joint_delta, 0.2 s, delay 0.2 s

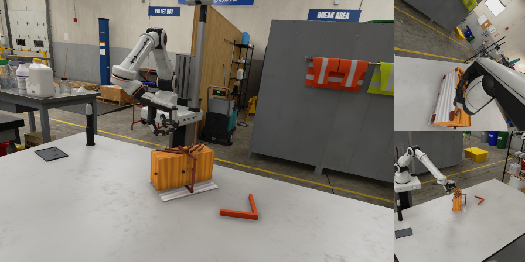R joints -26 41 80 -105 -94 68, 518 410 191, 2 28 -96, -80 58 15, 0, tips 24 55 154, 26 76 156, 9 62 101, -14 57 89, -30 56 81. Torso joints 532. Base. Camera 1208 1000 503, -81 -51 -30, -56 82 10

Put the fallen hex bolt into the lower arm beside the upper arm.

R426526448504471422500t500501500i500499500m500500501r500500500l500500500 B500500500
